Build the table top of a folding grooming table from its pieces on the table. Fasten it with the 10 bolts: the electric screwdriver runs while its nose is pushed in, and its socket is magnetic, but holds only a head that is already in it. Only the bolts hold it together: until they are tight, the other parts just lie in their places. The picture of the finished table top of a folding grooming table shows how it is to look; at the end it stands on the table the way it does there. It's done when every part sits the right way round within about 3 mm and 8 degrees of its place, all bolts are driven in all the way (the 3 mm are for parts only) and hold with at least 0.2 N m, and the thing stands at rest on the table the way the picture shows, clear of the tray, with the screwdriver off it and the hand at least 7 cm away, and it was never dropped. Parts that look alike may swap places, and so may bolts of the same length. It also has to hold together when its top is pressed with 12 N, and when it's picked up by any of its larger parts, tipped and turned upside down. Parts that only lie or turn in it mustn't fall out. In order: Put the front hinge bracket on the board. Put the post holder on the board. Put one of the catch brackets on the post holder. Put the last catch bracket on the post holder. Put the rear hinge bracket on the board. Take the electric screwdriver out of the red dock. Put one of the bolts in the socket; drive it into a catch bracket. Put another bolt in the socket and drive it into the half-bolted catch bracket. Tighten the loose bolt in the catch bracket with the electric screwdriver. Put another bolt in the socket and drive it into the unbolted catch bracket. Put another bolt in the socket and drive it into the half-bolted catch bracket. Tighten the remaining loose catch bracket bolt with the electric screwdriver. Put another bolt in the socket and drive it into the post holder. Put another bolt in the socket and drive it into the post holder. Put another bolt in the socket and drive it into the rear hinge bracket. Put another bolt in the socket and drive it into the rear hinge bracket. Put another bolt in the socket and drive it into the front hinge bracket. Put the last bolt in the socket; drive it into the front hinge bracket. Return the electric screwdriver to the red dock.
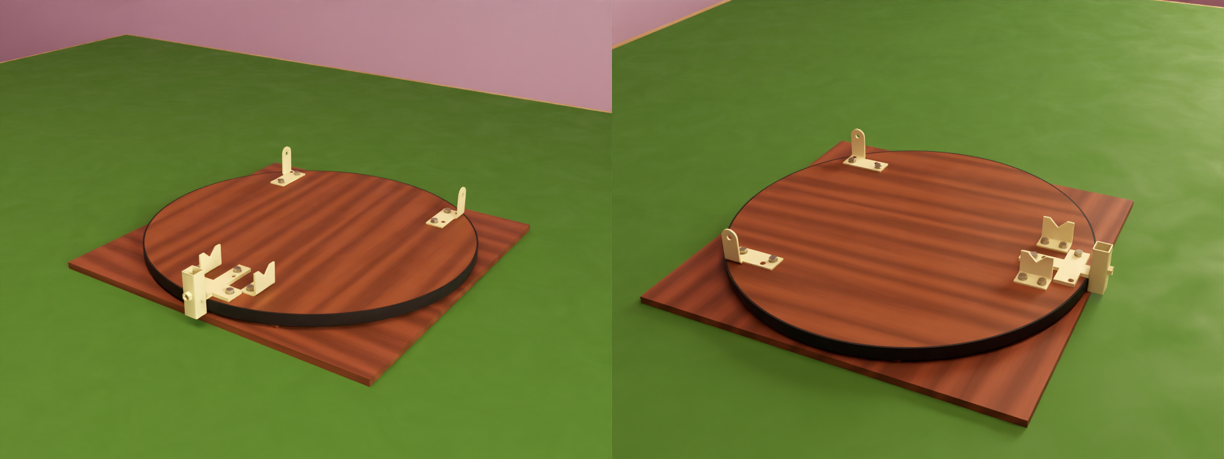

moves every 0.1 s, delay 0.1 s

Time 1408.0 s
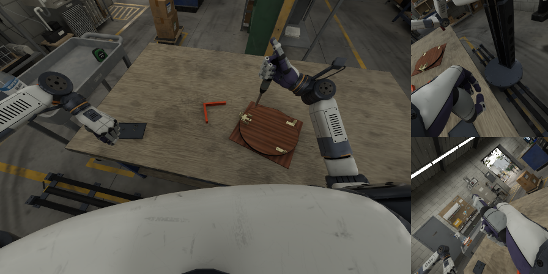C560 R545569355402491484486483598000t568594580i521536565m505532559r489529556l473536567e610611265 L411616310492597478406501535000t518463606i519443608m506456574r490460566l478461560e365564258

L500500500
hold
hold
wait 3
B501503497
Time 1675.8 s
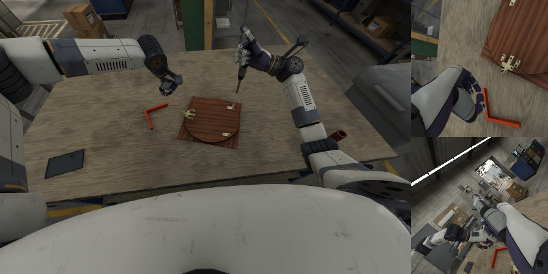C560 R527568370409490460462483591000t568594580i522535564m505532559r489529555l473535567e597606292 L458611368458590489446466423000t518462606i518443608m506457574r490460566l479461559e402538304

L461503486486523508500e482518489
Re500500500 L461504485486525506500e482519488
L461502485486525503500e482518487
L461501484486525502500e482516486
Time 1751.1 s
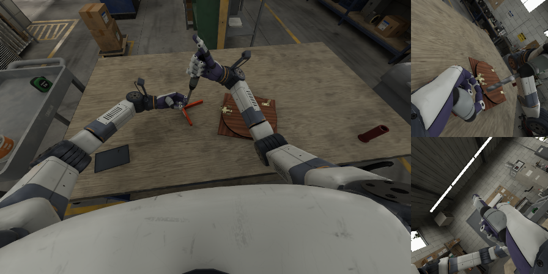C560 R491565349450468420431460560000t568594580i522535564m505532559r489529555l473535567e561612300 L482620360589513456459479411000t517459605i519447608m506456566r490458559l479459554e399595285

L501497499502494500500
L500497499502494500500
L500498499502494500500
L500499499502495500500
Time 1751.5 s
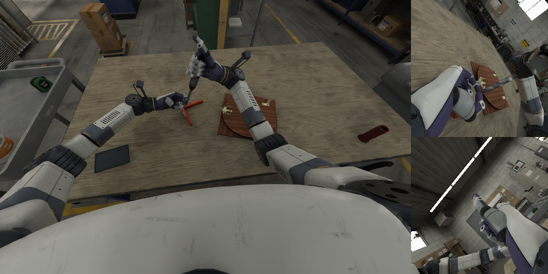C560 R491565349450468420431460560000t568594580i522535564m505532559r489529555l473535567e561612300 L482618360592514464466482408000t517459605i519447608m506456566r490458559l479459554e396596281

hold
hold
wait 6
Lt501498499
hold
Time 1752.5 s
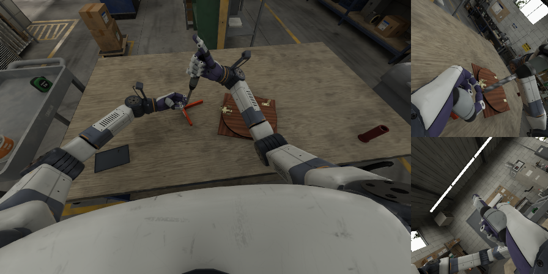C560 R491565349450468420431460560000t568594580i522535564m505532559r489529555l473535567e561612300 L482618360593514467470483406000t517459605i519447608m506456566r490458559l479459554e394597280

hold
hold
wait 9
Li500503498
hold
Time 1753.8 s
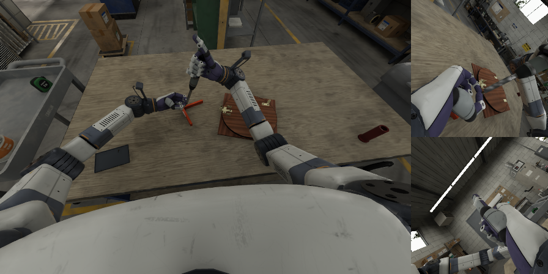C560 R491565349450468420431460560000t568594580i522535564m505532559r489529555l473535567e561612300 L482618360593514467470483406000t517459605i519447608m506456566r490458559l479459554e394597280

hold
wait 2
Li501503498
hold
hold
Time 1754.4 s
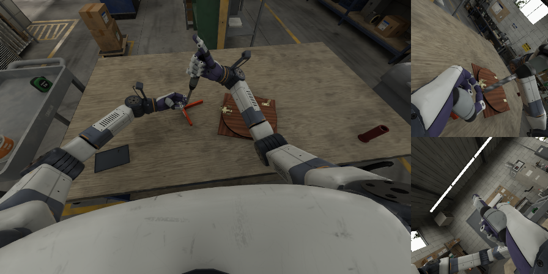C560 R491565349450468420431460560000t568594580i522535564m505532559r489529555l473535567e561612300 L482618360593514467470483406000t517460605i519447608m506456566r490458559l479459554e394597280

hold
hold
Lt501498500
hold
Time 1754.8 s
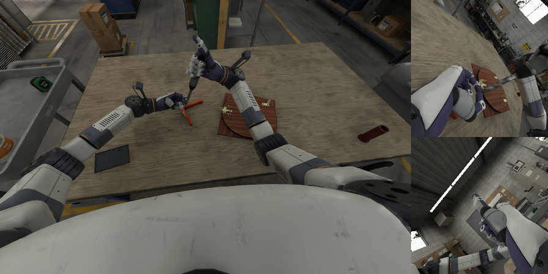C560 R491565349450468420431460560000t568594580i522535564m505532559r489529555l473535567e561612300 L482618360593514467470483406000t518460605i519447608m506456566r490458559l479459554e394597280

hold
Li500503498
Lt500497498
hold
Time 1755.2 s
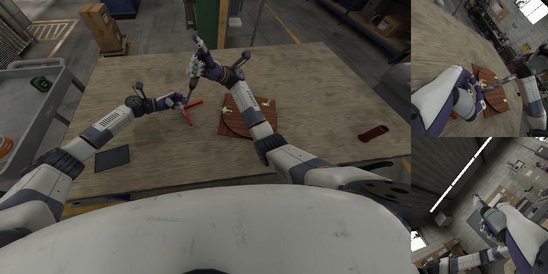C560 R491565349450468420431460560000t568594580i522535564m505532559r489529555l473535567e561612300 L482618360593514467470483406000t518460606i519447608m506456566r490458559l479459554e394597280

hold
hold
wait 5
L500499502
hold
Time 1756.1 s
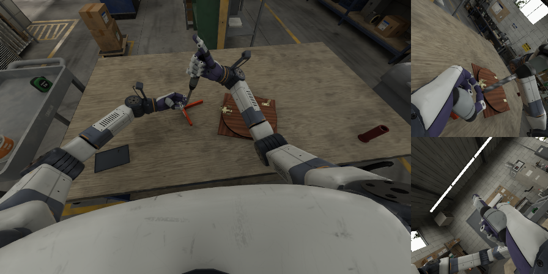C560 R491565349450468420431460560000t568594580i522535564m505532559r489529555l473535567e561612300 L482618360593514467470483406000t518460606i519447608m506456566r490458559l479459554e394597280

L500498501
hold
L500498500
hold
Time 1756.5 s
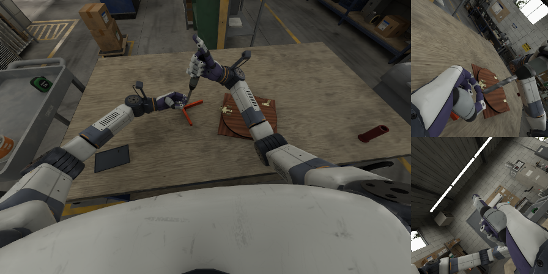C560 R491565349450468420431460560000t568594580i522535564m505532559r489529555l473535567e561612300 L482618361593514467470483406000t518460606i519447608m506456566r490458559l479459554e395596280

R500500499 L501498500
hold
L501498500
hold
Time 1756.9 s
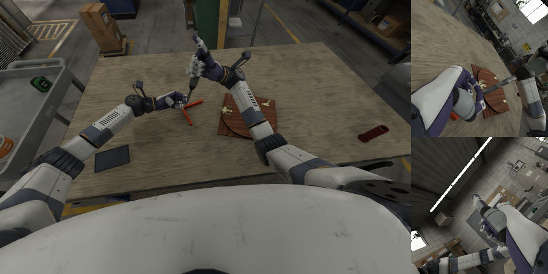C560 R491565349450468420431459559000t568594580i522535564m505532559r489529555l473535567e561612300 L482618361593514467470483406000t518460606i519447608m506456566r490458559l479459554e395596280

hold
hold
hold
hold
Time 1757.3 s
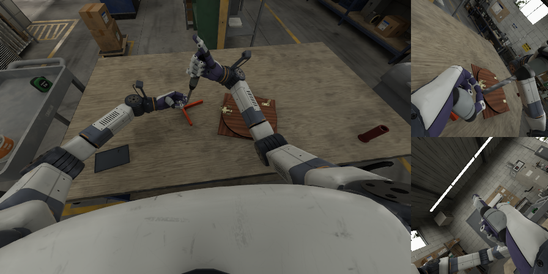C560 R491565349450469420431459559000t568594580i522535564m505532559r489529555l473535567e561612300 L482617361593514467470483406000t517460606i519447608m506456566r490458559l479459554e395596280

hold
hold
hold
hold
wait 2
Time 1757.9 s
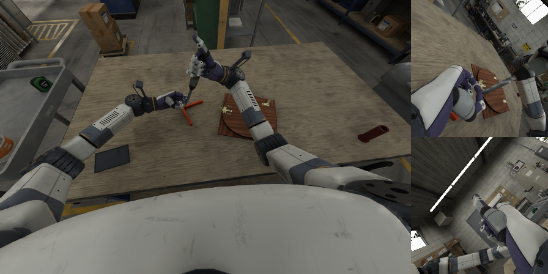C560 R491565349450469420431459559000t568594580i522535564m505532559r489529555l473535567e561612300 L482617361593514467470483406000t517460606i519447608m506456566r490458559l479459554e395596280

hold
Li500503499
hold
hold
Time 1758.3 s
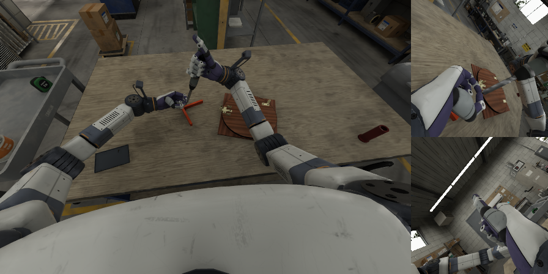C560 R491565349450469420431459559000t568594580i522535564m505532559r489529555l473535567e561612300 L482617361593514467470483406000t517460606i519447608m506456566r490458559l479459554e395596280

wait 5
Lt502497498
hold
hold
hold
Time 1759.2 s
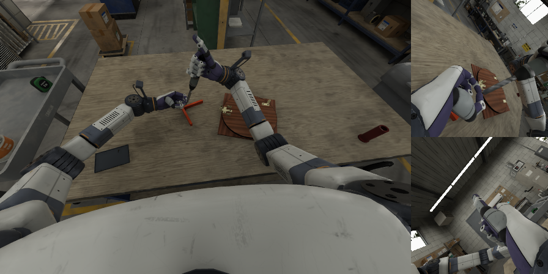C560 R491565349449469420431459559000t568594580i522535564m505532559r489529555l473535567e561612300 L482617361593514467470483406000t517460606i519447608m506456566r490458559l479459554e395596280

hold
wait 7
Lt501498499i500501499
Lt500499500i500501500
Lt500502500i500498500
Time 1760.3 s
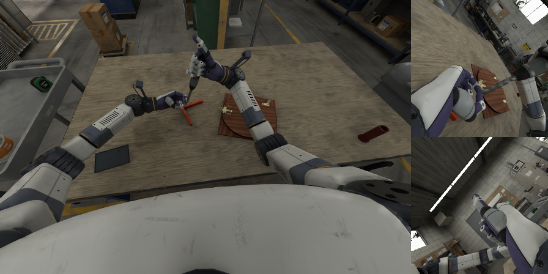C560 R491565349449469420431459559000t568594580i522535564m505532559r489529555l473535567e561612300 L482617361593514467470483406000t517460606i519447608m506456566r490458559l479459554e395596280

Lt500505500i499496500
hold
L500500500t500502500
Li500498500m500501503r500500502l500500502
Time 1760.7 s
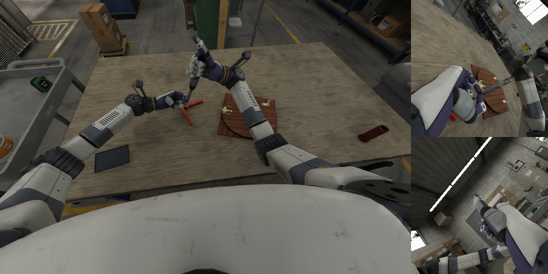C560 R491565349449469420431460559000t568594580i522535564m505532559r489529555l473535567e561612300 L483617361593514467470483406000t517464606i518443608m506456566r490458559l479459554e395596280

Lm500502504r500502503l501502503
Lm500501504r500502504
Lm500501503r500501503l501501503
L498500500m500500502l500500502
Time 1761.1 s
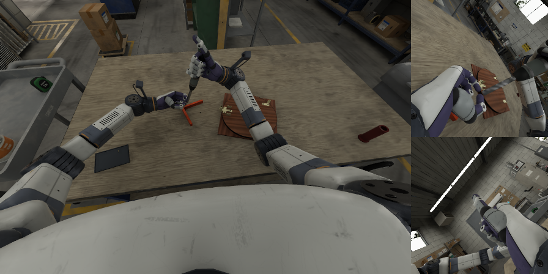C560 R491565349450468420431460560000t568594580i522535564m505532559r489529555l473535567e561612300 L482617361593514467470483406000t517464606i518442608m506457570r490460563l479461557e395596280

L493499502m500500502r500500502
L485499504m500500502r500500502l500500501
L478500506m500499502l500500501e494494500
R506500499500503499500 L483499504501499503500l500500501
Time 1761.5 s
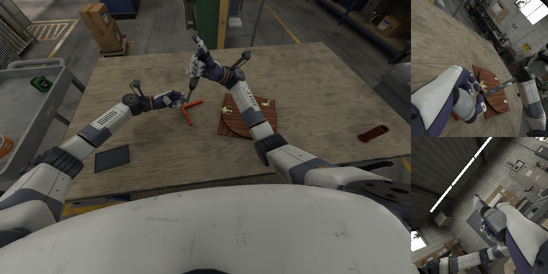C560 R491565349450468420431460560000t568594580i522535564m505532559r489529555l473535567e561612300 L478617362593514467470483406000t517464606i518442608m506458573r490460565l479461559e394596280

R519503499500508497500 L503496498502498508500m500499501
R534506497499514496500e537512477 L525492490503496514500i500501500
R546509495498518494500 L540491484504495519500m500500501
R546509494498518494500 L540490483504495519500
